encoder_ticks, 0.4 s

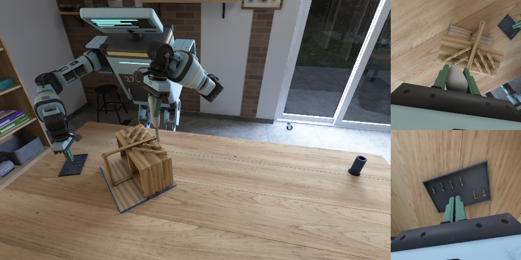R joints 99 32 -91 78 -101 78 120, 569 -201 793, 0 0 -100, 95 30 0, 2. L joints 101 38 -41 90 76 -115 2, 568 265 1104, 19 -16 -97, -65 -76 0, 33. Torso joints 424. Base. Camera 1211 565 1468, -82 -18 -54, -21 98 0
3170,2407,1008,2931,894,2931,3413,2,3200,2480,1578,3074,2911,741,2068,33,424,0,0,2048

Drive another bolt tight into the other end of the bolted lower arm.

3170,2408,1008,2931,894,2931,3412,4,3187,2491,1582,3093,2914,745,2072,0,424,0,0,2048
